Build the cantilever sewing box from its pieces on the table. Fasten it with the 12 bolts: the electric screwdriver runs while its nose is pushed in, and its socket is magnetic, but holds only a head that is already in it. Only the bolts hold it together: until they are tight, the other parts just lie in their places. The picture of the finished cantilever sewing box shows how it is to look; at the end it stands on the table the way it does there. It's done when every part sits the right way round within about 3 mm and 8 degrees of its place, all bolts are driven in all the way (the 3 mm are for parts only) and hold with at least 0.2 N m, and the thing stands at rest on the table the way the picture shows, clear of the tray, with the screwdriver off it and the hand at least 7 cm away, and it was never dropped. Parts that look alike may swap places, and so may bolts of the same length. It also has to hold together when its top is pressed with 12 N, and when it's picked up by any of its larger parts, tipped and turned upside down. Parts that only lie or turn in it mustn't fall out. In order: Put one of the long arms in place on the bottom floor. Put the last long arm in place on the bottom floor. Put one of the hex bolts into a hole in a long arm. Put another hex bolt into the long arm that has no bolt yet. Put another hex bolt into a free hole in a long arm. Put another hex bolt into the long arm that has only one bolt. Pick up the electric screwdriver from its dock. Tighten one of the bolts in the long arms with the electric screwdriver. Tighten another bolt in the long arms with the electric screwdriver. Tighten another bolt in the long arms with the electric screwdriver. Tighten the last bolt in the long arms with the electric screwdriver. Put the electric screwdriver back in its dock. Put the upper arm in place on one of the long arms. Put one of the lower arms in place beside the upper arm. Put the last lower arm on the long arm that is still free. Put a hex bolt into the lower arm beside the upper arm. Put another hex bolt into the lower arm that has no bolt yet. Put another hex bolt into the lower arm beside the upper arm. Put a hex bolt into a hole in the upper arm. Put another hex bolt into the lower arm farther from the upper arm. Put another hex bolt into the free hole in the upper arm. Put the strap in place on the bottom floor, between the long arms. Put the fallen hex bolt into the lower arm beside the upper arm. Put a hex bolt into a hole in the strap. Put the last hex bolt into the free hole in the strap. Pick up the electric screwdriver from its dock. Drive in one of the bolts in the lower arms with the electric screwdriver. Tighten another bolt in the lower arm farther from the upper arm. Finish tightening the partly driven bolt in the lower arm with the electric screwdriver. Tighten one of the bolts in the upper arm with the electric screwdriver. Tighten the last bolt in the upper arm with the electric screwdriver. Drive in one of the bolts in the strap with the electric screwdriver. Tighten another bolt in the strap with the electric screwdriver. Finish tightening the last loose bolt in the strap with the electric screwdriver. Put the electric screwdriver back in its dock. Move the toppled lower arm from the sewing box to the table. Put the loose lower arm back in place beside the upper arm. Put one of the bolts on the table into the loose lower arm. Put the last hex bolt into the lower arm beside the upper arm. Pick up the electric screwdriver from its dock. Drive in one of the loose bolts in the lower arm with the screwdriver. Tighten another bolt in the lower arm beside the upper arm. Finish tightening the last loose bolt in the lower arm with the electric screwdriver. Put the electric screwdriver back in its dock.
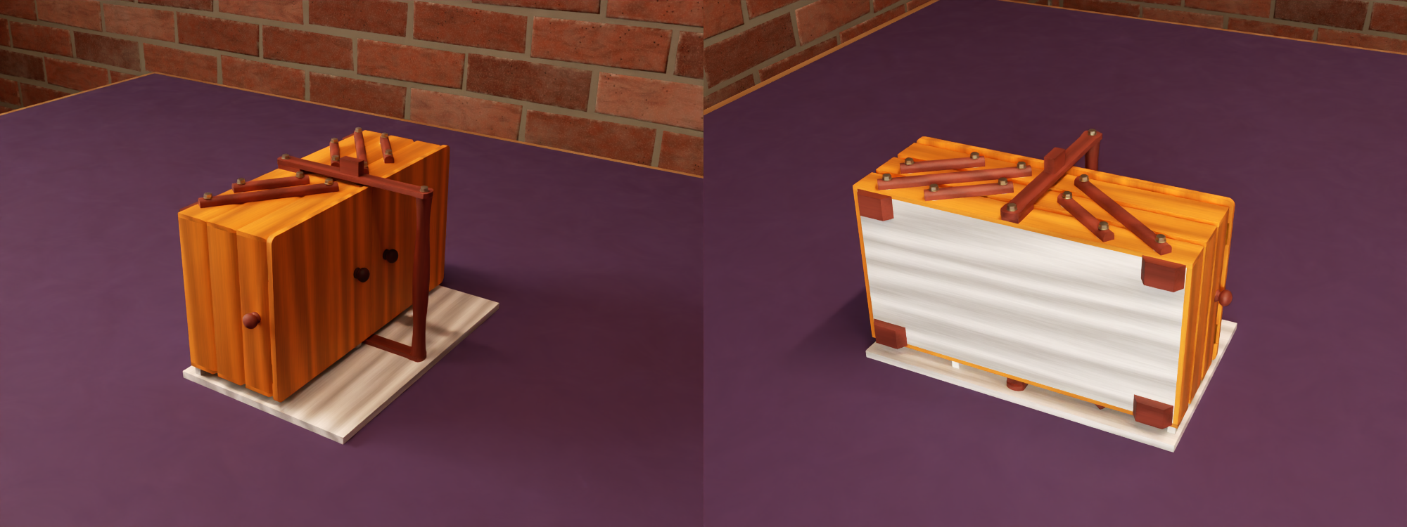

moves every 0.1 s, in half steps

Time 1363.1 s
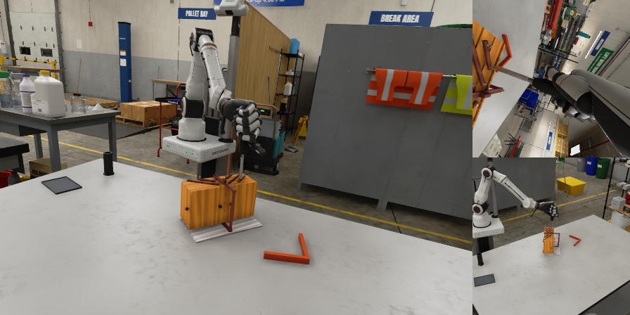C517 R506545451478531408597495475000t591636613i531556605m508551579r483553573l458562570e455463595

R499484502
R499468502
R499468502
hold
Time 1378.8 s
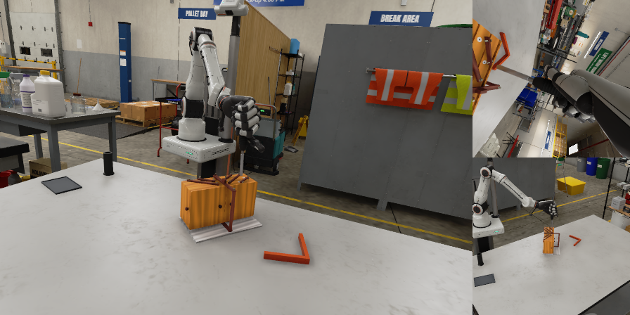C517 R505542452478530407597495476000t591636613i531553598m508552579r483553572l458562570e454462598

R503504505502500501500
R503504505504500501500
Ri500500496
Ri500500496
hold
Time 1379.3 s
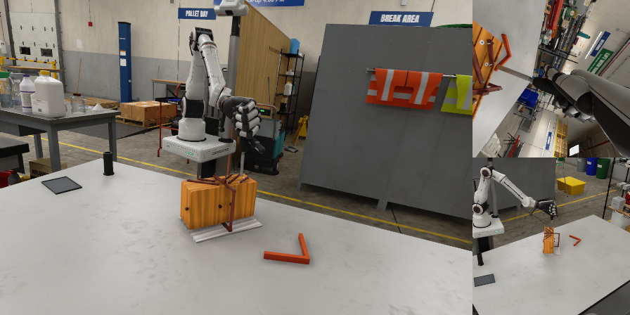C517 R505543452478531407597496476000t591636613i531552596m508552579r483553572l458562570e454462598

Ri500500496
hold
Ri501500496
Ri501500496
hold
Ri500500496
hold
hold
Ri500500496
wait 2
Ri500500496
hold
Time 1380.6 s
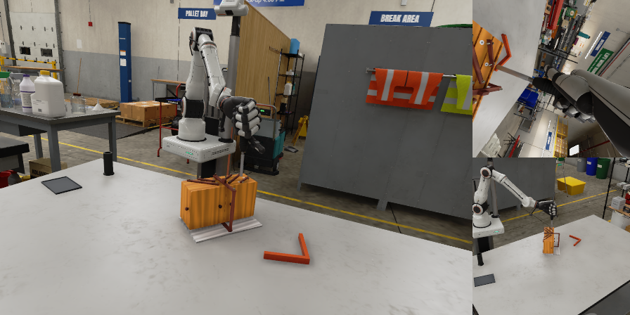C517 R505543452478531407597496476000t592636613i531550590m508552579r483553572l458562570e454462598

hold
hold
Rr500502497
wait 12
R495498503
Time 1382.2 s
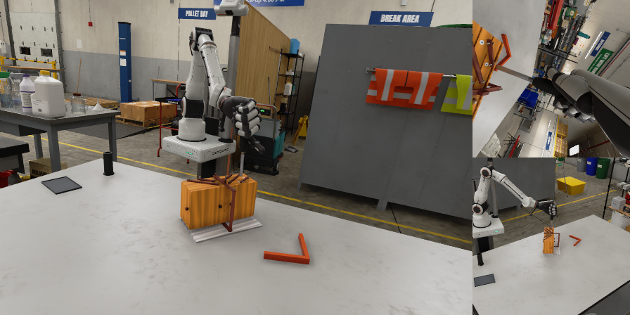C517 R505543452478531407597496476000t592636613i531550590m508551579r483552571l458562570e454462598

R490504506
R488506507
hold
hold
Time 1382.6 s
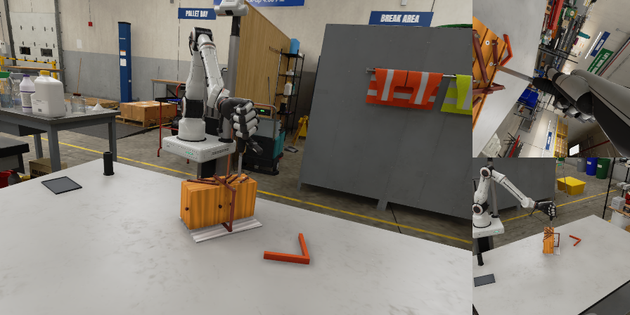C517 R504544453478531407597495476000t592636613i531550590m508551579r483552571l458562570e453462598

hold
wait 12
R499498502
R502502501
R502504501
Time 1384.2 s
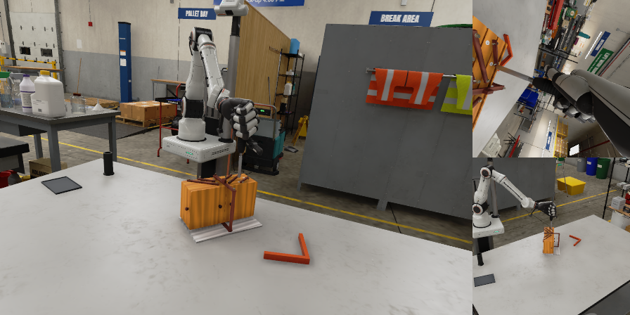C517 R504545453478531407597496476000t592636613i531550590m508551579r483552571l458562570e454462597

R499504502
R499504502
R498510501
R498512499
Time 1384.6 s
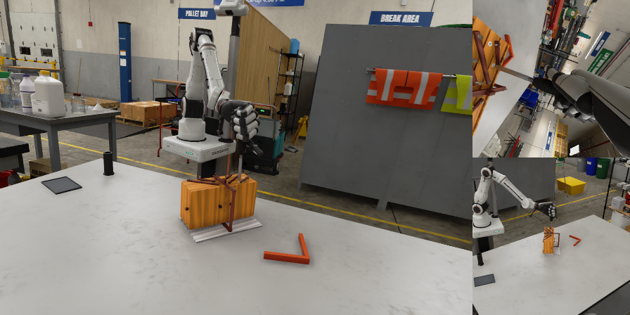C517 R504547452478531407597496476000t592636613i531550590m508551579r483552571l458562570e454462596

R498508499
R498502499
hold
hold
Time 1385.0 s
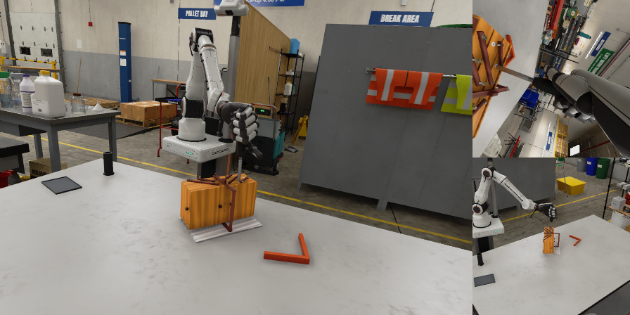C517 R504548452478531407597496476000t592636613i531550590m508551579r483552571l458562570e454463595

hold
hold
hold
R499496502
R499480502
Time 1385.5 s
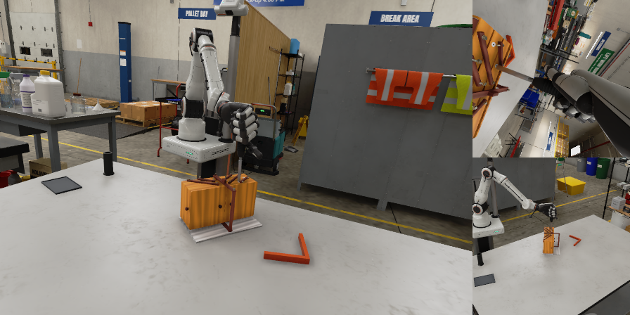C517 R504548452478532408597496476000t592636613i531550590m508551579r483552571l458562570e454463595

R500466500
R498470499
hold
hold
hold
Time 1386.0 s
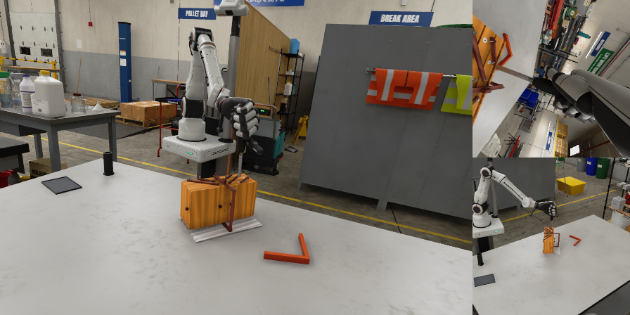C517 R504544452478531407597496476000t592636613i531550590m508551579r483552571l458562570e454462597

hold
R501496504
R505494505503500503500
R507492506505500503500
hold
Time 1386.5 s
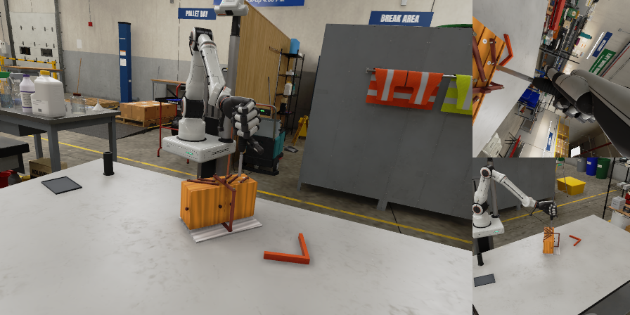C517 R505543452478531408597497476000t592636613i531550590m508551579r483552571l458562570e454462598

R501496502502500501500
R499498502502500501500
hold
hold
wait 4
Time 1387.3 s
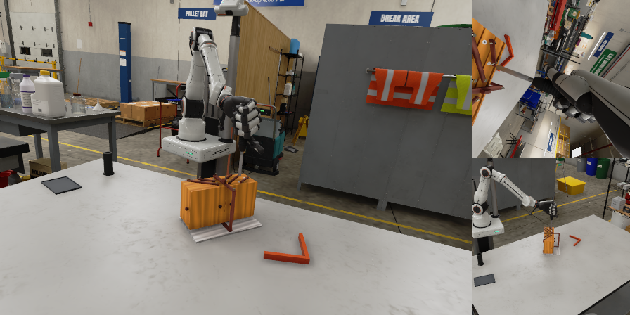C517 R505543452477532408597498475000t592636613i531550590m508551579r483552571l458562570e454462598

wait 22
R499498502
R499502502
R500506500
R499508502
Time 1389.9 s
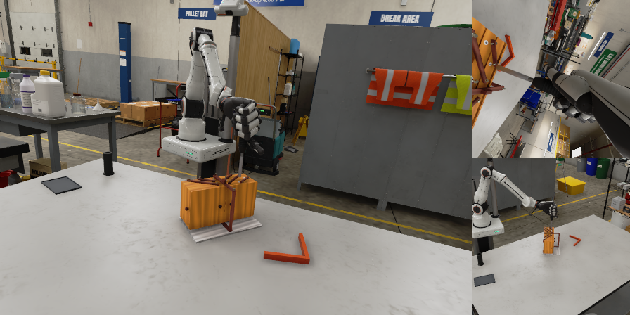C517 R505545452477532408597498475000t592636613i531550590m508551579r483552571l458562570e454462597

R498506501
R499506504
R499506502
R499510498
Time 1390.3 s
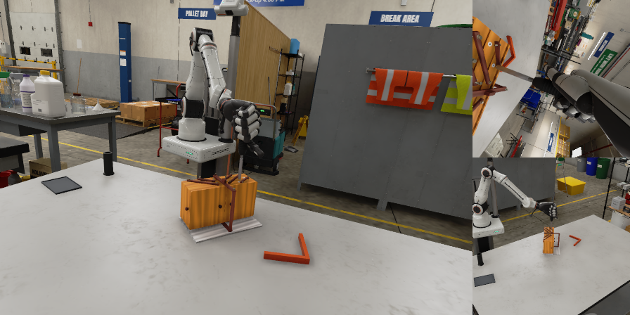C517 R505547452477532408597498475000t592636613i531550590m508551579r483552571l458562570e454462596

R497510497
R498506499
hold
R499500502
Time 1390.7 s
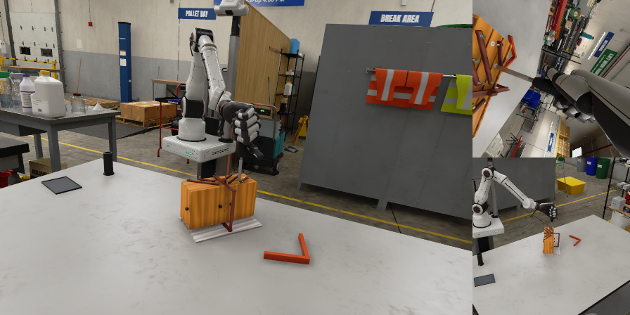C517 R505548451477532408597498475000t592636613i531550590m508551579r483552571l458562570e455463595

hold
hold
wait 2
R497494503
R497478503
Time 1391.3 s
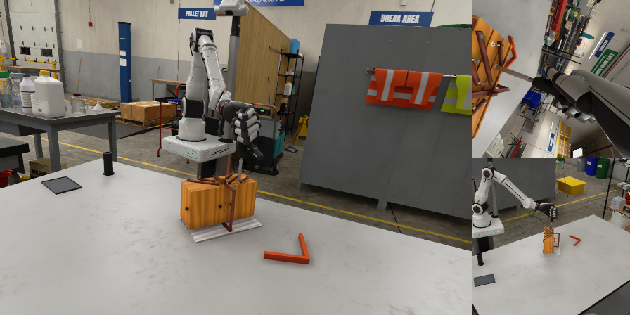C517 R505548451477533408597499475000t592636613i531550590m508551579r483552571l458562570e455463595

R499468504
R499474504
hold
hold
